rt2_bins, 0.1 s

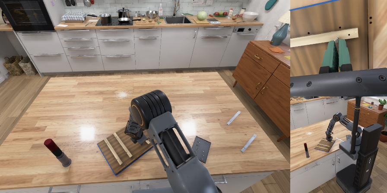R 484 146 37, 19 -27 -94, -83 -56 -1, 6. Base. Camera 23 161 829, 73 -5 -68, -7 -100 0

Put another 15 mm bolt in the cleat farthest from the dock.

0 128 128 128 128 128 128 255 128 128 128
